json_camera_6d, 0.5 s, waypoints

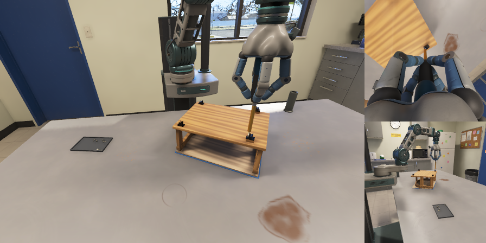R 195 -72 432, 4 86 50, -26 49 -83, 18, tips 0 -18 155, 19 0 155, 0 18 155, -19 0 155. Base. Camera 448, -4 -86 -51
{"arm": {"position": [0.195, -0.072, 0.432], "rotation": [0.966, 0.097, -0.240, -0.257, 0.493, -0.831], "gripper": 0.018, "thumb": [0.000, -0.018, 0.155], "index": [0.019, 0.000, 0.155], "middle": [0.000, 0.018, 0.155], "ring": [-0.019, 0.000, 0.155]}, "base": [0.000, 0.000, 0.000]}

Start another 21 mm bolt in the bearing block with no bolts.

{"arm": {"position": [0.194, -0.069, 0.434], "rotation": [0.966, 0.093, -0.243, -0.256, 0.497, -0.829], "gripper": 0.003, "thumb": [0.000, 0.002, 0.143], "index": [-0.014, 0.000, 0.133], "middle": [0.000, -0.014, 0.133], "ring": [0.015, 0.000, 0.131]}, "base": [0.001, 0.000, 0.000]}
